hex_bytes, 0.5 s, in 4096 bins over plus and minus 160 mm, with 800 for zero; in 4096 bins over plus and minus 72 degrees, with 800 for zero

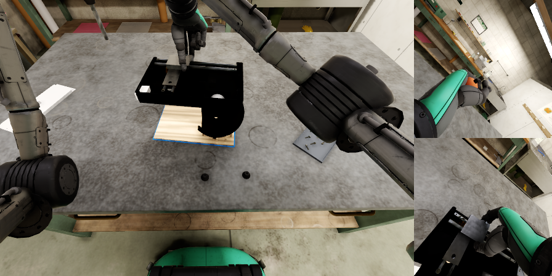R -57 268 453, 0 98 -20, 12 20 97, 45, tips 15 18 124, 23 77 125, 7 78 125, -10 43 56, -22 42 51. L -212 18 520, 85 -8 51, 52 6 -85, 0, tips 36 -65 102, 20 -36 71, 5 -35 70, -8 -31 65, -22 -31 60. Base. Camera 462, 0 81 58, 100 0 0

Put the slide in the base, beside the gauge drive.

7F880781D800800800AF5800800800800800800800800800800800800800800800800800800800800800FFF800800800815800800800800800800800800800800800800800800
